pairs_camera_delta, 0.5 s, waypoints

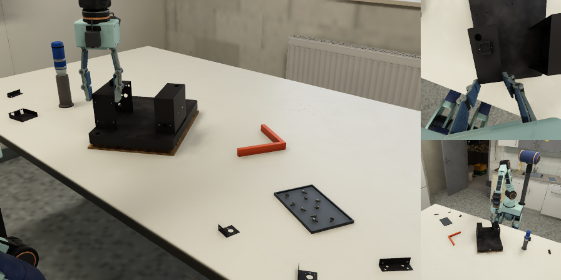R -274 -121 1148, -1 91 42, 100 4 -5, 61. Base. Camera 514, 0 -91 -42

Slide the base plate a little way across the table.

position x=-1 y=-2 z=-4 rotation rx=+0.1 ry=-0.4 rz=-1.5 grip=-11
